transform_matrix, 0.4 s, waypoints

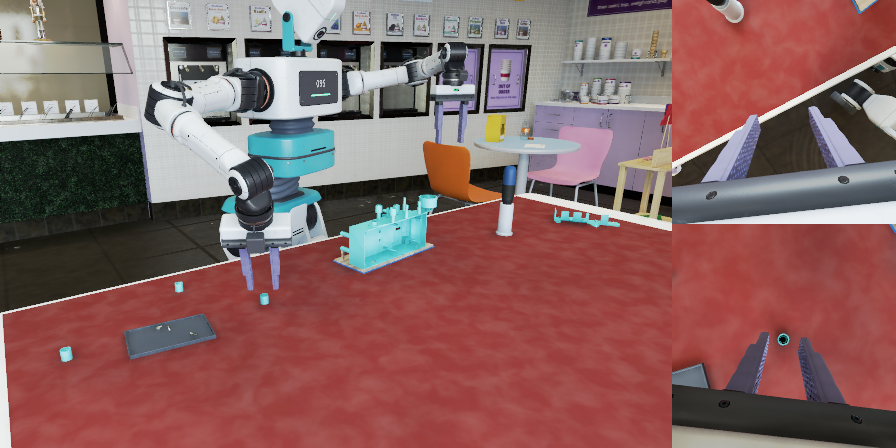R 348 -526 53, -23 32 -92, 82 58 0, 40. L 451 280 260, 0 0 -100, -69 -72 0, 66. Base. Camera 960 -1222 462, -51 81 -30, 85 53 -1
right matrix: -0.529 0.818 -0.225 0.348 0.754 0.575 0.318 -0.526 0.390 -0.002 -0.921 0.053; gripper: 0.040
left matrix: 0.723 -0.690 0.004 0.451 -0.690 -0.723 0.000 0.280 0.003 -0.003 -1.000 0.260; gripper: 0.066
base: 0.000 0.000 0.000

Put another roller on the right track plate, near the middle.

right matrix: -0.499 0.818 -0.288 0.350 0.711 0.576 0.403 -0.529 0.495 -0.003 -0.869 0.051
left matrix: 0.723 -0.690 0.004 0.450 -0.690 -0.723 -0.001 0.280 0.004 -0.002 -1.000 0.259
